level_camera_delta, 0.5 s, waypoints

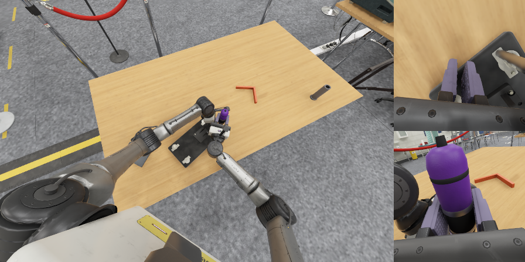R 132 593 320, 28 -5 96, 96 0 -28, 36. L 99 725 365, 34 94 -3, -11 1 -99, 11. Base. Head 29 68. Camera 1516, 0 92 38, 100 0 0

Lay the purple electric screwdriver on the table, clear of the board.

R500499498500500500464 L500505497500500500501 B500500500
